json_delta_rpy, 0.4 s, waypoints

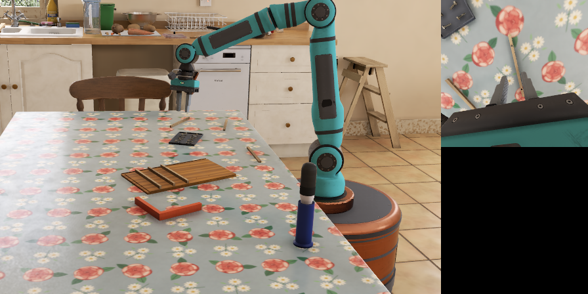R 486 -425 820, 15 7 -99, 40 -91 -1, 28. Base. Camera 1953 1412 1395, -65 -70 -30, -74 67 3

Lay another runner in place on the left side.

{"arm": {"position": {"x": 10.9, "y": -1.5, "z": -28.1}, "rotation": {"roll": -3.5, "pitch": 7.8, "yaw": -0.2}, "grip": 0.18}, "base": {"forward": -0.1, "left": -0.1, "turn_left": 0.0}}
